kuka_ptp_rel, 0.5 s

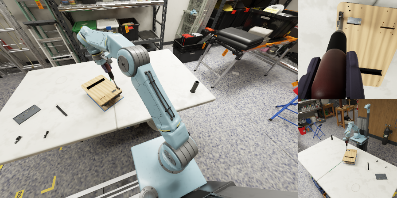R joints -16 44 18 54 -53 111 -52, 622 233 282, -7 -12 -99, -74 68 -3, 34. Torso joints 452. Base. Camera 11 159 673, 59 -21 -78, -34 -94 0

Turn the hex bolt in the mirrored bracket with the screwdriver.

PTP_REL {A1 1.29, A2 -2.11, A3 2.33, A4 4.69, A5 -0.07, A6 -4.36, A7 -8.43}
GRIP(25.0)
